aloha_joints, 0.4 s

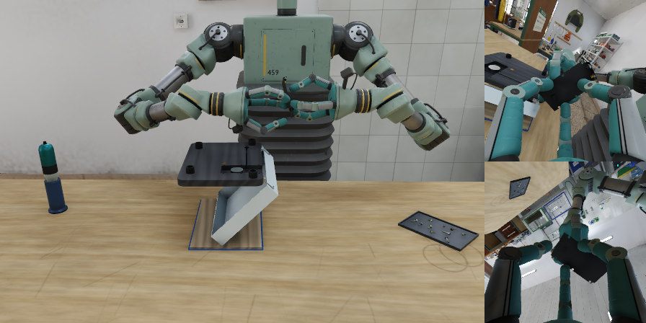R joints 39 46 -43 121 -72 46 86, 412 -28 258, 4 100 -6, -49 7 87, 47, tips 0 -31 146, 27 15 146, -28 16 146. L joints 34 36 -33 122 -83 55 -89, 402 2 276, 0 -100 1, -50 0 87, 45, tips 0 31 146, 26 -15 145, -26 -15 145. Torso joints 320. Base. Camera 1416 -90 515, -93 -4 -37, -4 100 -1
[0.588, 0.625, -0.571, 2.123, -1.451, 0.960, -1.549, 0.31, 0.000, 0.031, 0.146, 0.026, -0.015, 0.145, -0.026, -0.015, 0.145, 0.687, 0.810, -0.747, 2.108, -1.250, 0.807, 1.504, 0.33, 0.000, -0.031, 0.146, 0.027, 0.015, 0.146, -0.028, 0.016, 0.146, 0.320, 0.000, 0.000, 0.000]

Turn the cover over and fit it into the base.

[0.587, 0.625, -0.570, 2.124, -1.451, 0.959, -1.549, 0.31, 0.000, 0.033, 0.146, 0.027, -0.015, 0.146, -0.026, -0.015, 0.146, 0.686, 0.811, -0.747, 2.109, -1.249, 0.806, 1.503, 0.31, 0.000, -0.032, 0.146, 0.025, 0.014, 0.145, -0.025, 0.014, 0.145, 0.320, 0.000, 0.000, 0.000]
